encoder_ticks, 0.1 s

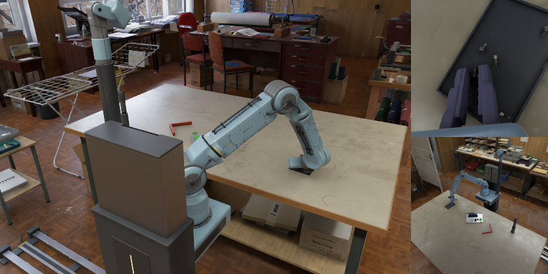R joints 39 51 0 101 66 57 22, 588 -243 777, 62 45 -64, 58 -81 0, 13. Torso joints 432. Base. Camera -696 -570 1543, 75 49 -44, 54 -84 -2
2490,2628,2047,3201,2799,2694,2294,13,432,0,0,2048

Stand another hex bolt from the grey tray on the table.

2490,2630,2047,3201,2800,2694,2293,0,432,0,0,2048
